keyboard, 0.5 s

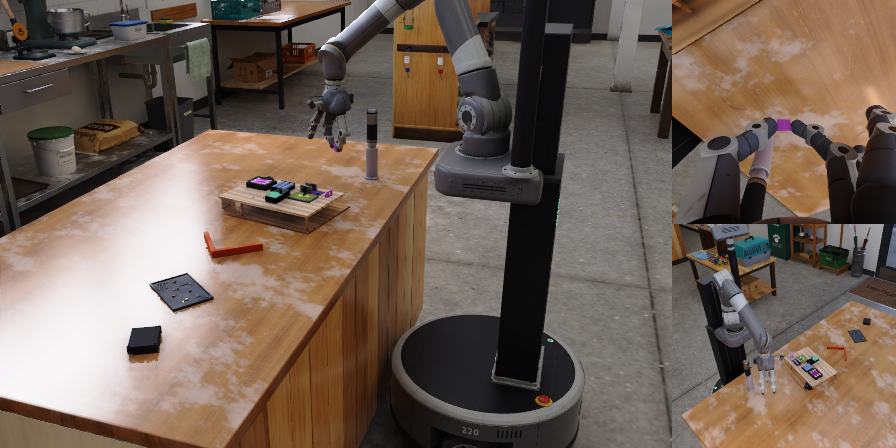R -11 620 2118, -1 100 0, -52 0 86, 17, tips 0 -21 176, 30 111 168, 0 19 179, -30 111 167. Base. Camera 751, -1 39 92, 100 2 0

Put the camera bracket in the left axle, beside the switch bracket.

> a8 f1 s59 q21 x15
